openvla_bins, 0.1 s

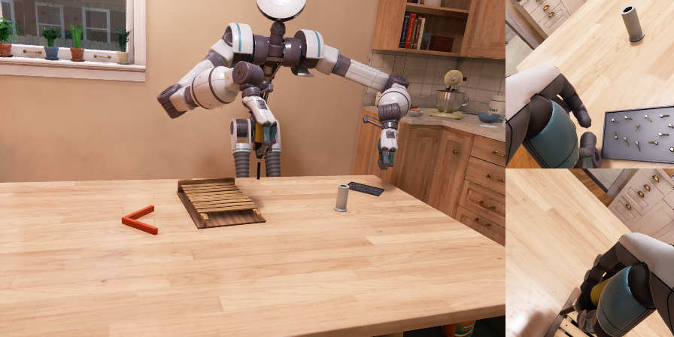R 23 -71 1355, -16 93 34, 48 38 -79, 24, tips 22 37 152, 34 82 155, 8 81 154. L 548 2 1680, -8 95 29, 5 -28 96, 1, tips 25 -43 133, 27 -73 135, 9 -54 93. Base. Camera 539, 8 -95 -29

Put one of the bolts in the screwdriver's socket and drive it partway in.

110 131 127 127 134 130 20 128 128 128 128 128 128 128 128 128 128 128 128 128 128 128 0 128 128 128 128 128 128 128 128 128 128 128 128
